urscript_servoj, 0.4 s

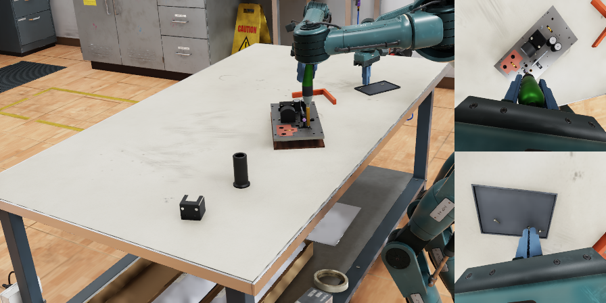R joints 61 61 -82 77 -100 70 -151, 472 -431 30, 0 0 -100, 22 98 0, 2. L joints 84 34 -86 106 -105 82 -134, 479 85 208, 22 -12 -97, -44 -90 1, 34. Torso joints 410. Base. Camera -280 1661 776, 51 -75 -42, -84 -53 -7
servoj([1.0586, 1.0661, -1.4297, 1.3352, -1.7389, 1.2141, -2.6365]) # right
rq_move(251) # right
servoj([1.4697, 0.5978, -1.4984, 1.8421, -1.8298, 1.4242, -2.3415]) # left
rq_move(176) # left
set_torso([0.410])
set_base([0.000, 0.000, 0.0000])

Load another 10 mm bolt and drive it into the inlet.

servoj([1.0278, 1.1737, -1.3428, 1.5125, -1.5694, 1.1536, -2.3829]) # right
rq_move(255) # right
servoj([1.4623, 0.5937, -1.5045, 1.8348, -1.8383, 1.4172, -2.3437]) # left
rq_move(255) # left
